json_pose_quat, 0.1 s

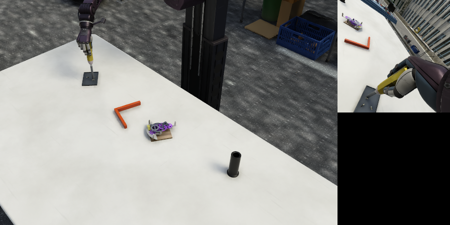R 508 -142 179, 4 9 -99, 68 73 9, 21, tips 13 13 104, 20 45 105, 5 47 105, -8 36 47, -18 35 42. Base. Camera 1091 1340 1164, -44 -61 -66, -81 58 1
{"arm": {"position": [0.508, -0.142, 0.179], "rotation": [0.001, 0.365, 0.930, 0.051], "gripper": 0.021, "thumb": [0.013, 0.013, 0.104], "index": [0.020, 0.045, 0.105], "middle": [0.005, 0.047, 0.105], "ring": [-0.008, 0.036, 0.047], "little": [-0.018, 0.035, 0.042]}, "base": [0.000, 0.000, 0.000]}

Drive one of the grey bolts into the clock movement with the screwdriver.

{"arm": {"position": [0.504, -0.141, 0.178], "rotation": [0.000, 0.365, 0.930, 0.051], "gripper": 0.006, "thumb": [0.014, 0.024, 0.103], "index": [0.019, 0.039, 0.103], "middle": [0.005, 0.039, 0.101], "little": [-0.018, 0.034, 0.043]}}
